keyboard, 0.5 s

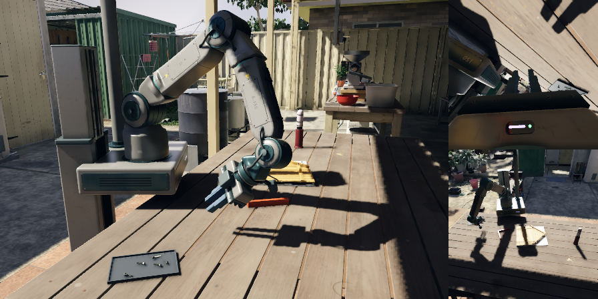R -37 371 851, -68 68 27, 18 52 -83, 20. Base. Camera 451, 0 25 97, 100 1 0

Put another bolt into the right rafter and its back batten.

> a65 f1 s91 k16 e15 j9
